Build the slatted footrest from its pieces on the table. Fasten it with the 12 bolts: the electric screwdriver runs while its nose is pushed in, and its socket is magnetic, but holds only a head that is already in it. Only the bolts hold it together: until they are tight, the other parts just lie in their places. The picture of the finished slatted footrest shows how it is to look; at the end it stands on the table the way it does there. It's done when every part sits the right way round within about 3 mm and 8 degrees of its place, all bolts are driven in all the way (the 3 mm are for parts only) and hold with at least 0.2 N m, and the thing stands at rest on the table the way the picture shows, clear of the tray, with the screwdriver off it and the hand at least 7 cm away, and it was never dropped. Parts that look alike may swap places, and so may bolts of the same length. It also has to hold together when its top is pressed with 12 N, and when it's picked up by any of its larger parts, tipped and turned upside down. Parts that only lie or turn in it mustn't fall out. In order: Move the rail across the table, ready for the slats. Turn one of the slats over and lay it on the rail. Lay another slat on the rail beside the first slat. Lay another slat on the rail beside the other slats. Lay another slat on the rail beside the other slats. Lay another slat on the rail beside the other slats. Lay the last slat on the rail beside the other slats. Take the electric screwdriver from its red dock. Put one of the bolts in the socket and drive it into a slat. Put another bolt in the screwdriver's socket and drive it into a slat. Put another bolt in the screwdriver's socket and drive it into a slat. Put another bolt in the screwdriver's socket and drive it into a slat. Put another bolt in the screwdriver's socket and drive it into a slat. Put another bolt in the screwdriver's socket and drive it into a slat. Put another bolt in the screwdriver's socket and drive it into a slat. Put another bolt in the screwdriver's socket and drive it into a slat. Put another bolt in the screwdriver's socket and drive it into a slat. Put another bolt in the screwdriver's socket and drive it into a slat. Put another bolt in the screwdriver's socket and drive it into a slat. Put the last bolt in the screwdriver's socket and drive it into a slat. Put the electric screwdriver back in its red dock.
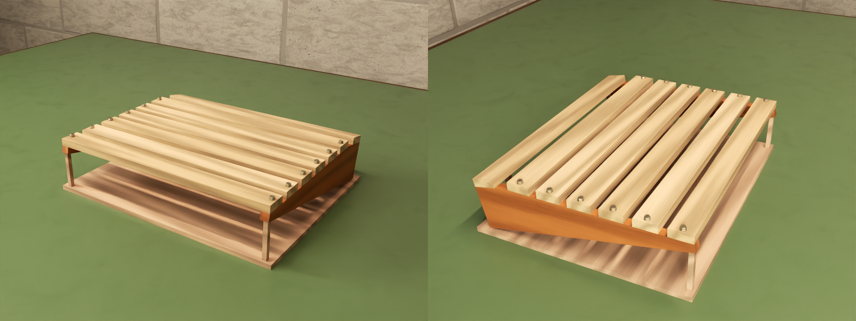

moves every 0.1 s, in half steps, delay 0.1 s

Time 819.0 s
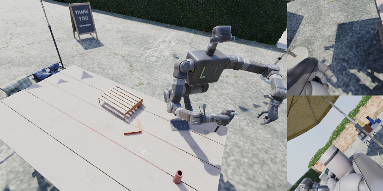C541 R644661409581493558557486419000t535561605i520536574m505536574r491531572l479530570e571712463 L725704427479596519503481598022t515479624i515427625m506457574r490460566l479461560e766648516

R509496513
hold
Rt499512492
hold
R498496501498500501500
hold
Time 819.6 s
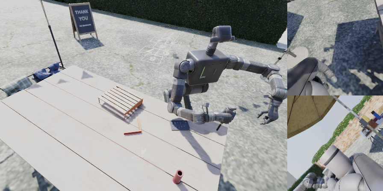C541 R646660411579493561559486421000t535562604i520536574m505536574r491531572l479530570e572712462 L725704427479596519503481598022t515479624i515427625m506457574r490460566l479461560e766648516

B495505500
R498498501t499512492i502508478 B485516500
B474527500
B468532500
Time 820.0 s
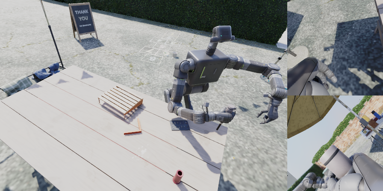C541 R647661414579493561559486421000t535562604i520536574m505536574r491531572l479530570e573712466 L726704431479596519503481598022t515479624i515427625m506457574r490460566l479461560e768648519

B469531500
B478523500
R493502486500500500500i501509478 B489511499
B497497496
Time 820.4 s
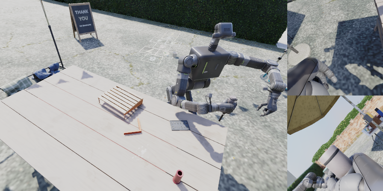C541 R658660432579494561560485421000t535562604i520535574m505536574r491531572l479530570e582712482 L737704448478596518502482598022t515479624i515427625m506457574r490460566l479461560e777648535

Rt498512493 B498487489
R491500496 B494478480
B490470472
B486462465
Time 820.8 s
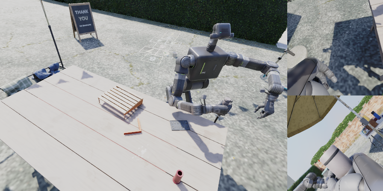C541 R642661429582493557555486418000t535562604i520536574m505536574r491531572l479530570e570712485 L722705441480596520508481598022t515479624i515427625m506457574r490460566l479461560e768648527

Ri501509478m500505477 B483456458
B481450451
B479444446
B478439442
